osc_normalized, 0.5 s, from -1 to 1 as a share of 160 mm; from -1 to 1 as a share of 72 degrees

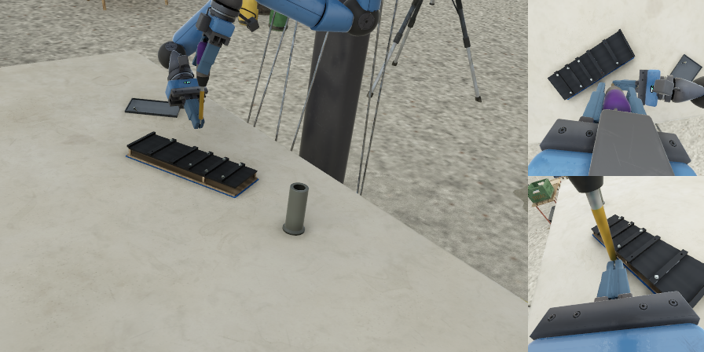R 412 61 74, 15 86 -48, 98 -17 0, 2. L 419 73 228, 33 -11 -94, -33 -94 -1, 37. Base. Camera 1222 1280 735, -57 -67 -48, -79 61 9

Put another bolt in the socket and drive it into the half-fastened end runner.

[0.000, 0.000, 0.000, 0.000, 0.000, 0.000, 1.00, -0.013, -0.006, 0.000, -0.001, 0.000, -0.282, 0.41, 0.000, 0.000, 0.000]
